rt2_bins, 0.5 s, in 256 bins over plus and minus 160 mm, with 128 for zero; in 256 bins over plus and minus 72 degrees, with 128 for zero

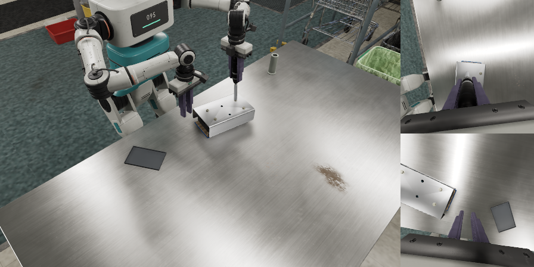R 458 -130 913, 0 0 -100, -4 -100 0, 22. L 503 138 964, 7 4 -100, 99 -9 6, 31. Base. Camera 1125 -831 1745, -46 54 -70, 76 65 1

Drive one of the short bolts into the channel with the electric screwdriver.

0 128 128 128 128 128 128 210 134 132 125 124 133 128 227 128 128 128
